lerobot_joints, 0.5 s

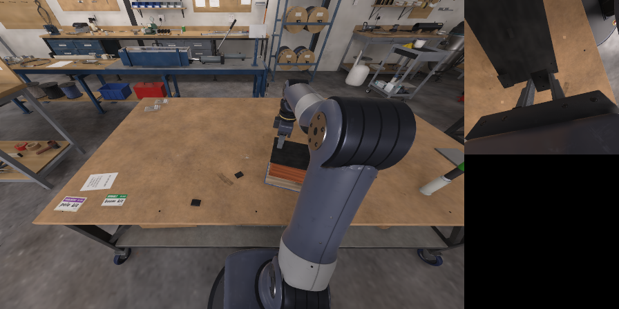R joints 7 27 71 0 82 -79, 522 -53 262, -1 0 -100, -95 30 1, 31. Torso joints 430. Base. Head 0 45. Camera 22 154 698, 70 0 -71, 0 -100 0
{"j1.pos": 6.6, "j2.pos": 26.8, "j3.pos": 71.5, "j4.pos": -0.2, "j5.pos": 81.8, "j6.pos": -78.9, "grip.pos": 28, "t1.pos": 430.0, "forward.pos": 0.0, "left.pos": 0.0, "turn_left.pos": 0.0, "pan.pos": 0.0, "tilt.pos": 45.4}

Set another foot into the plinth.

{"j1.pos": 3.4, "j2.pos": 27.7, "j3.pos": 76.5, "j4.pos": 0.0, "j5.pos": 75.9, "j6.pos": -75.5, "grip.pos": 0, "t1.pos": 430.0, "forward.pos": 0.0, "left.pos": -0.2, "turn_left.pos": 0.0, "pan.pos": 0.0, "tilt.pos": 45.4}
